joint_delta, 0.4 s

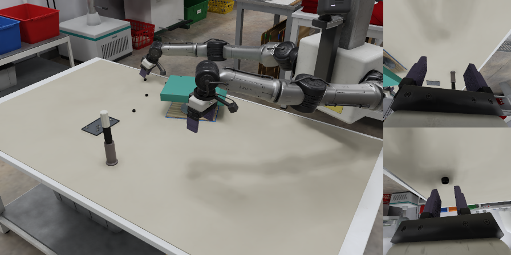R joints 50 75 -41 32 67 -58 19, 381 -927 45, 22 -45 -87, 90 44 0, 31. L joints 101 -10 -78 27 91 -98 -35, 671 -54 259, 3 -13 -99, 96 29 0, 80. Torso joints 180. Base. Camera 1321 771 899, -50 -68 -53, -80 60 -1

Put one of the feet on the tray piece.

R634414494293448539373497 L500500500502500500501500
